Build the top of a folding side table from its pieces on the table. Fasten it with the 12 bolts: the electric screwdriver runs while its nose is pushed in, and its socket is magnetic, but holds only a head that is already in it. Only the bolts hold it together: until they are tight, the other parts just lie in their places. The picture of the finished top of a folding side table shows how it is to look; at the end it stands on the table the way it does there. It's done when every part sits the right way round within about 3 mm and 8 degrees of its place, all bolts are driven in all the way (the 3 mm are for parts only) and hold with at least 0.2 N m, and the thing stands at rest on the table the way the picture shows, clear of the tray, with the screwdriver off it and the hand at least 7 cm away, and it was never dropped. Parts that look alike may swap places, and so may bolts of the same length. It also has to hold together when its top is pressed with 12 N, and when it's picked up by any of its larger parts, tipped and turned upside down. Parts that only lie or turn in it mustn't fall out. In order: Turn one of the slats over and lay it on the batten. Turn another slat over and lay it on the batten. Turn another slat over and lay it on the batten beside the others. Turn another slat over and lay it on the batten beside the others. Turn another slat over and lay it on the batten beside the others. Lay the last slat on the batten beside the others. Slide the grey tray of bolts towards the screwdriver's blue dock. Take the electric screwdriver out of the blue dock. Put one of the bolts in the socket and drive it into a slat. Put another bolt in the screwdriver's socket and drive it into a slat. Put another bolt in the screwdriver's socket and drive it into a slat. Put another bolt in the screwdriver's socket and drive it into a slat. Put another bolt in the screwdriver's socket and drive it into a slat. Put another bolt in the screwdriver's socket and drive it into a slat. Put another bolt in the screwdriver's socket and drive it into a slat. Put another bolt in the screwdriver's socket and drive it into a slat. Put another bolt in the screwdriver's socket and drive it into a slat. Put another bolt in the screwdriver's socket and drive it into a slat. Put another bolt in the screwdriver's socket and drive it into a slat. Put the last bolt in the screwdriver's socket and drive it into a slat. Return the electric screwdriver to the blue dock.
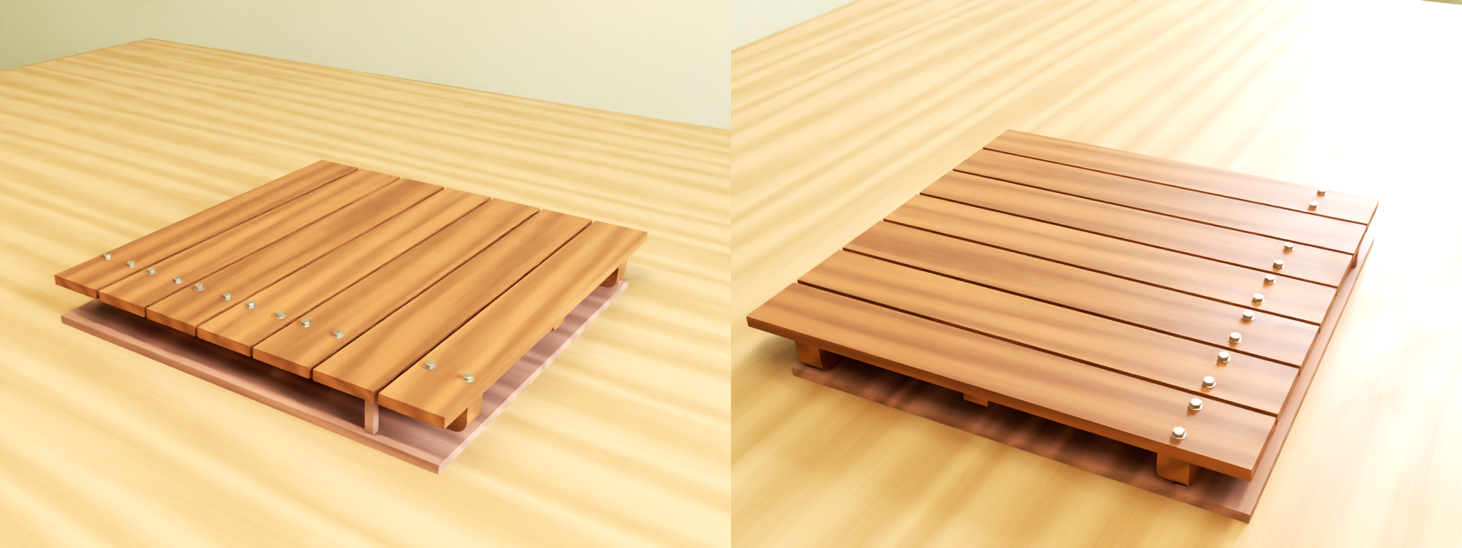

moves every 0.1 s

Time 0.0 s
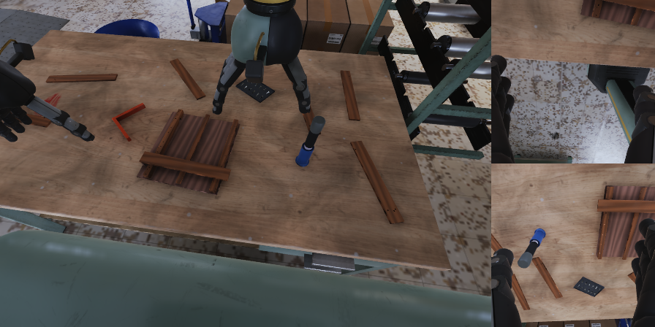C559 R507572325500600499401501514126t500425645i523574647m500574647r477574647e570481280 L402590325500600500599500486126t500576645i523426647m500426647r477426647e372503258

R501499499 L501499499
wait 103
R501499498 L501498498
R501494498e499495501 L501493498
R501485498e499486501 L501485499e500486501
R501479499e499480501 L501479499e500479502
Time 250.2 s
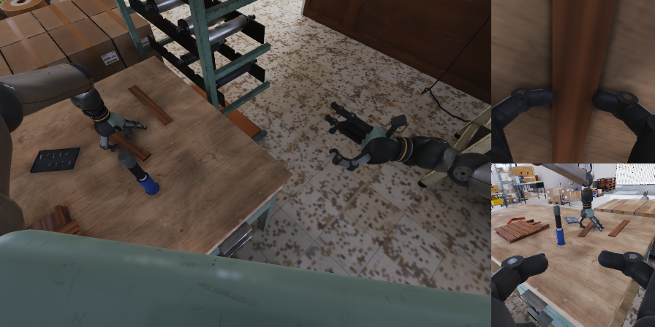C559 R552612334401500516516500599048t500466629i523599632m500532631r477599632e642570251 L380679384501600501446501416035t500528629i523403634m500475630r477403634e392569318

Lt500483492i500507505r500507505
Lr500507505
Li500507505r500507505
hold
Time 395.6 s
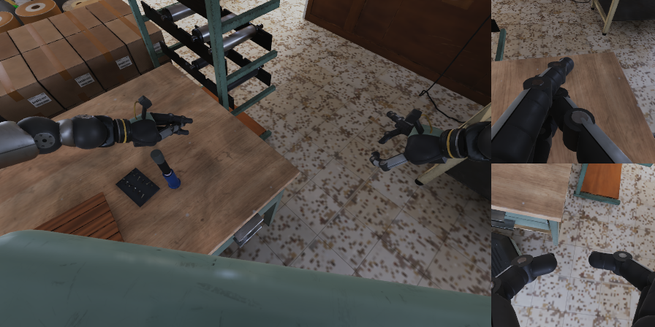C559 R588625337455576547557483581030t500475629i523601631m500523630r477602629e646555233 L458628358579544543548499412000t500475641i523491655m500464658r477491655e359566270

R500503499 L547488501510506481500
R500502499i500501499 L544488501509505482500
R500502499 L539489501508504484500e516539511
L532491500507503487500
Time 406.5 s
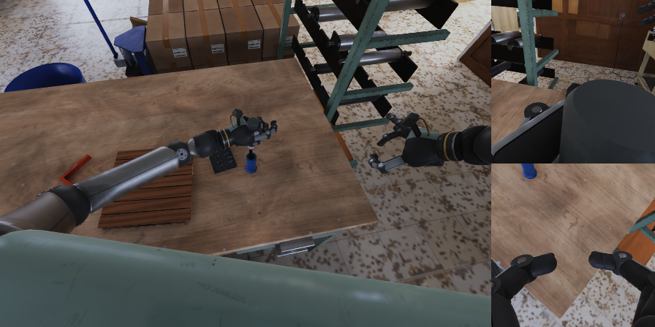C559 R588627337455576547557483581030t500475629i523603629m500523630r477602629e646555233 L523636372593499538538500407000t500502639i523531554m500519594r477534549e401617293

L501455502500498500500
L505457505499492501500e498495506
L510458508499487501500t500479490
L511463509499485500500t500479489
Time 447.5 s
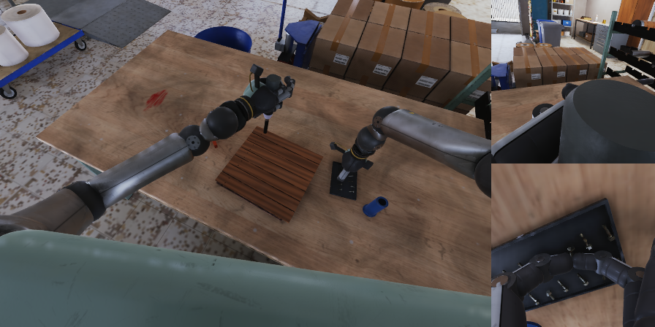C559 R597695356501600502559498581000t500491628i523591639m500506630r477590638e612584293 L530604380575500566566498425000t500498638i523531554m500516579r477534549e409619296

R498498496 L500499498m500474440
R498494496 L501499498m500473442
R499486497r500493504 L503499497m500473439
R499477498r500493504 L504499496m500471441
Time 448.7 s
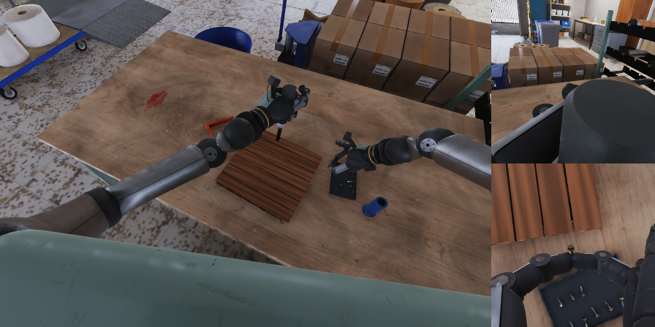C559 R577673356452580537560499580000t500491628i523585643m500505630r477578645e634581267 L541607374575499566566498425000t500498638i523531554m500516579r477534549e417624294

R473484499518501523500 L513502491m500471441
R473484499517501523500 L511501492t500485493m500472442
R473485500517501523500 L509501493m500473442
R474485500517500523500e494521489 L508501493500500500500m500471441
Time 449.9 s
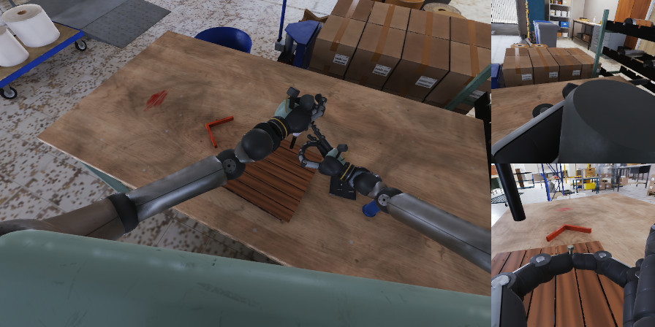C559 R548658362421503561562500579000t500492628i523585643m500505630r477578645e624606256 L550609369575498566566498425000t500499638i523531554m500516579r477534549e426627293

R494500502 L500498498m500471441
Lm500472441
Lm500473441
Lm500471441
Lm500472441
Lm500473439
Lm500473441
Lm500473442
hold
Lm500473439
Lt500484492m500471441
Lm500472441
Lm500473441
Lm500471441
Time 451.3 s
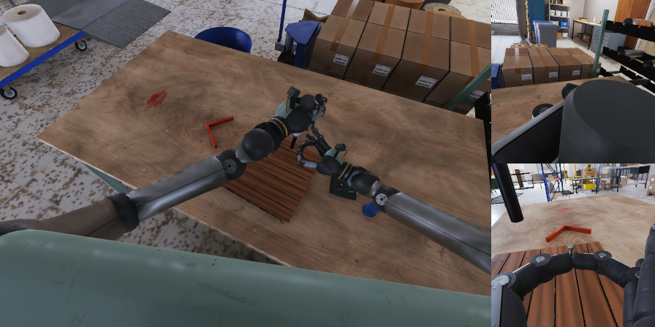C559 R547658362421503562562500579000t500492628i523585643m500505630r477578645e623607257 L551609368575498566566498425000t500498638i523531554m500516579r477534549e427627293

L501499500m500473438
L503500503500500499500m500473439
L508501507
L512503511499499499500m500474440
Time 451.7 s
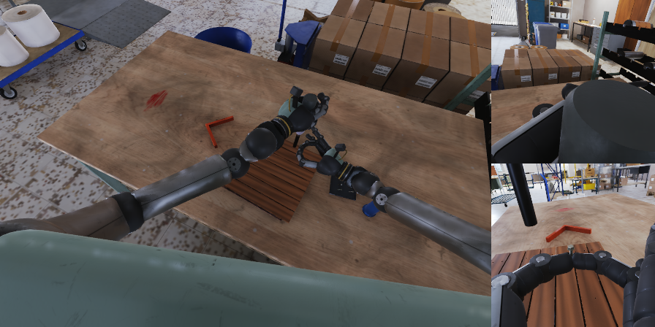C559 R547658362421503562562500579000t500492628i523585643m500505630r477578645e623607257 L554610371575497566566497425000t500498638i523531554m500516579r477534549e429627293

L514503512m500473442
L513503510m500473439
L509501507500500499500m500471441
L504500504m500472441e506497505
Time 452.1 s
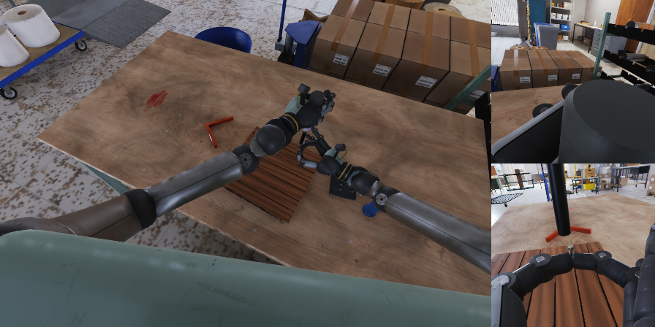C559 R547658362421503562562500579000t500492628i523585643m500505630r477578645e623607257 L559612375574496567567496426000t500498638i523531554m500516579r477534549e436627295

L502499501m500473441
Lm500471441
L499499499m500473438
Lm500473439
hold
Lm500474440
Lm500473442
Lm500473439
Lm500471441
Lm500472441
Lm500473441
Lm500471441
Lm500473438
Lm500473439
hold
Lm500474440
L498502499m500473442
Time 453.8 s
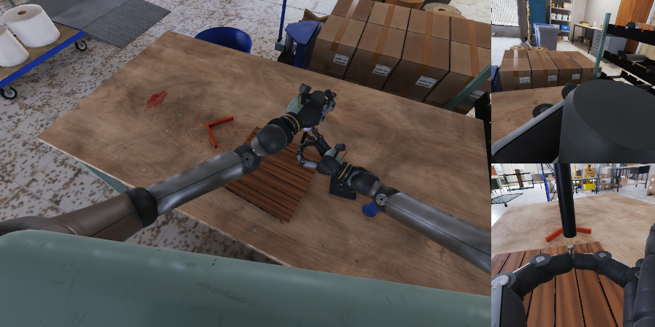C559 R547658362421503562562500579000t500492628i523585643m500505630r477578645e623607257 L559612376574496567567496426000t500498638i523531554m500516579r477534549e437627296

L498506498m500473439
L498508498m500471441
L499506499m500472441
L499504499m500475439
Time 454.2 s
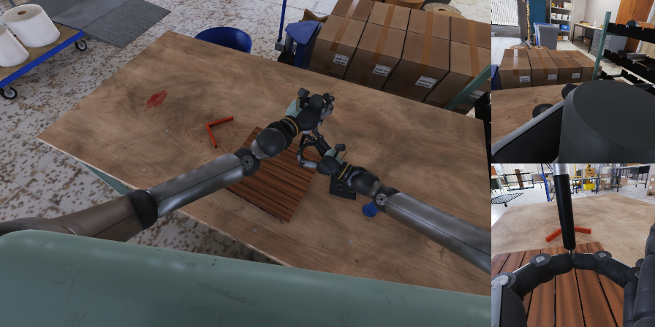C559 R547658362421503562562500579000t500492628i523585643m500505630r477578645e623607257 L559615376574496567567496426000t500498638i523531554m500516579r477534549e437627295

L499504499t500484492m500474440
L498503500
L498501501m500471441
L497499501m500473439
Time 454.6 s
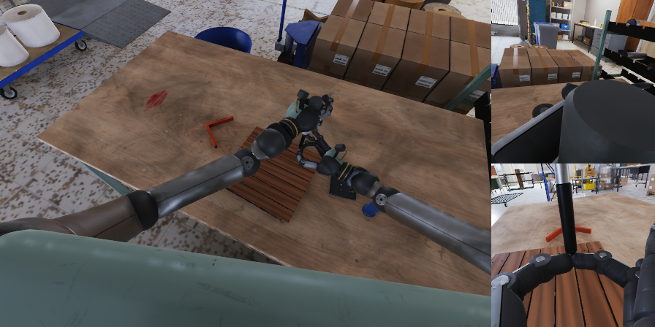C559 R547658362421503562562500579000t500491629i523585643m500506630r477578645e623607257 L559617376574496567567496426000t500498638i523531554m500516579r477534549e437628295

L497498499m500474440
L499498497m500473441
L501498495
L502498496
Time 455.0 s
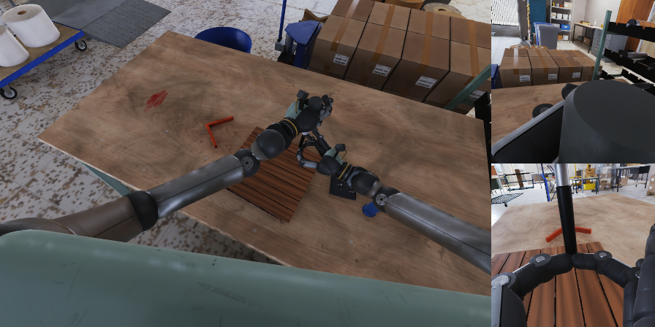C559 R547658362421503562562500579000t500491629i523585643m500506630r477578645e623607257 L559617376574496567567496426000t500498638i523531554m500516579r477534549e437628294

L501498499m500473438
L499498501m500472441
L496499501m500473438
Lm500473439
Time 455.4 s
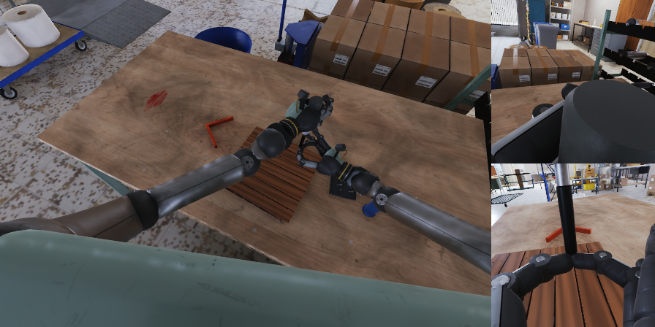C559 R547658362421503562562500579000t500491629i523585643m500506630r477578645e623607257 L559617376574496567567496426000t500498638i523531554m500516579r477534549e437628294

L498499498m500471441
L500498497m500472442
L501499497m500473442
L501500499m500474440
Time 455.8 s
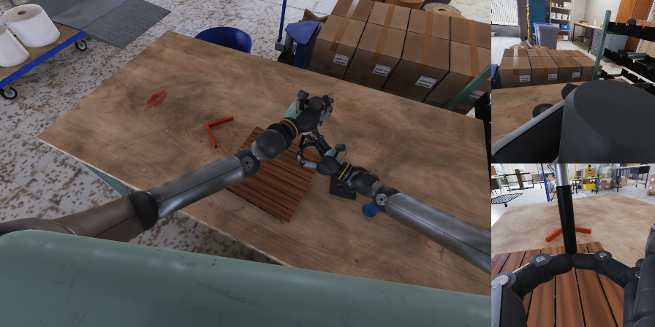C559 R547658362421503562562500579000t500491629i523585643m500506630r477578645e623607257 L559617376574496567567496426000t500498638i523531554m500516579r477534549e437628294

L499501500m500473442
hold
Lm500473438
Lm500471441
Lm500472441
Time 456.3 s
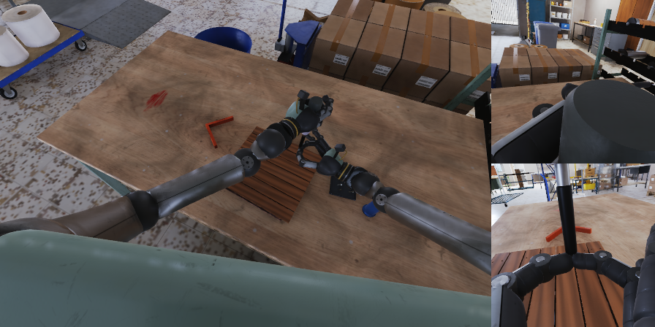C559 R547658362421503562562500579000t500491629i523585642m500506630r477578645e623607257 L559617376574497567567496426000t500498638i523531554m500516579r477534549e437628294

Lm500473441
Lm500475439
Lm500473441
Lm500475439
Rt500503499m500495497 Lm500474440
Rt500502499i500505497m500496497r500502499
Ri500506496r500504498 Lm500471441
Ri500506496m500497498r500506498 Lm500473438
Ri500505496r500506497 Lm500472441
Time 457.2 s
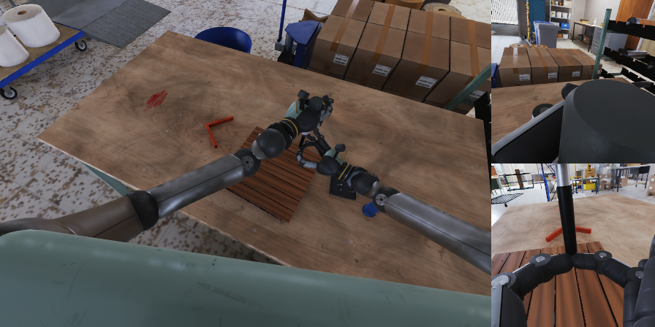C559 R547658362421503562562500579000t500491629i523588640m500506630r477581643e623607257 L559617376574497567567496426000t500498638i523531554m500516579r477534549e437628294

Ri500505496r500505497 Lm500473438
Rt500501499i500505496r500504498 Lm500473439
Ri500506496r500504498
Rr500503498 L499497498m500474440
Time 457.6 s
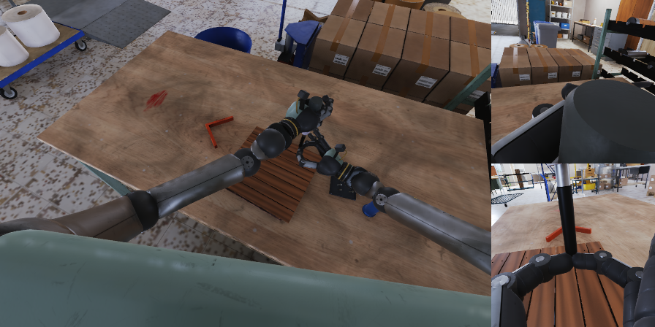C559 R547658362421503562562500579000t500491629i523589640m500506630r477587640e623607257 L559617376574497567567496426000t500498638i523531554m500516579r477534549e437628294

Ri500506496r500502499 L498494498m500473441
Rr500502499 L498491498m500473442e499498504
L498488499
Rm500498499 L499486499
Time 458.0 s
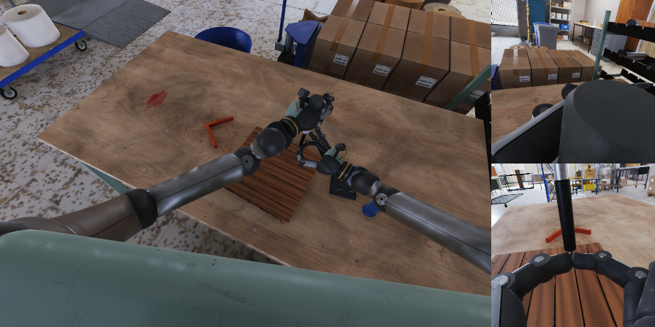C559 R547657363421502562562500579000t500491629i523594637m500505630r477590639e623607257 L559615376574496567567496426000t500498638i523531554m500516579r477534549e436627295

L499485499m500474440
Rr500501499 L499488499m500473442
Rt500501500
Lm500473438
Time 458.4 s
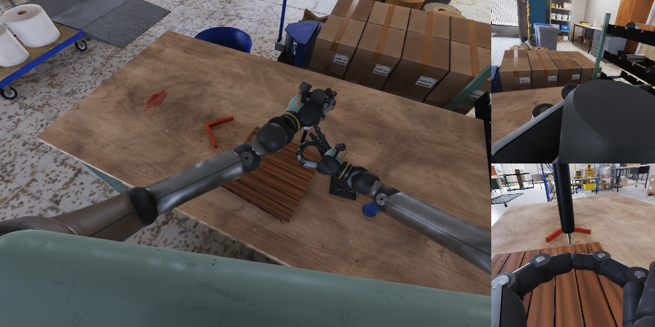C559 R547658362421503562562500579000t500492628i523594637m500504630r477590638e623607257 L559611376574496567567496426000t500498638i523531554m500516579r477534549e437627296

Lm500471441
Lm500472441
Ri500502498 Lm500473441
hold
Lm500474440
